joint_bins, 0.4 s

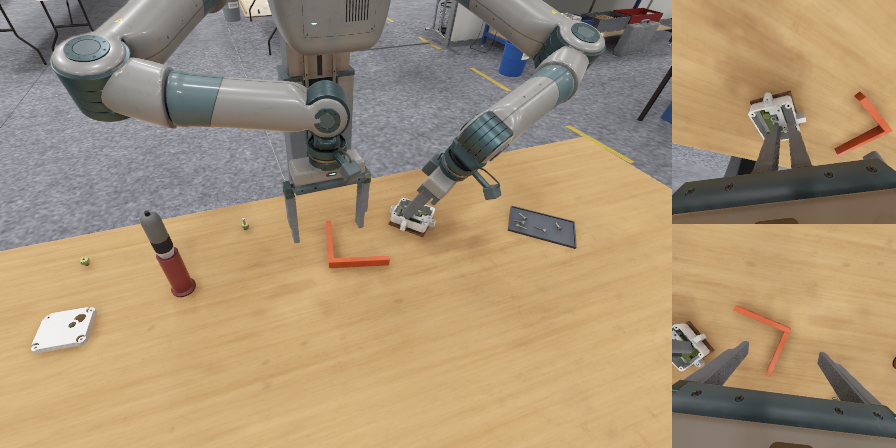R joints 73 38 -91 112 -107 85 -105, 535 -163 86, 0 0 -100, 0 -100 0, 128. L joints 69 27 -91 94 96 -78 -82, 498 54 46, -37 -21 -90, 56 -83 -4, 15. Torso joints 737. Base. Camera 1032 -314 589, -69 23 -69, 32 95 0

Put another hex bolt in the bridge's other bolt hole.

128 128 128 128 128 128 128 255 129 129 129 130 129 127 129 30 128 128 128 128
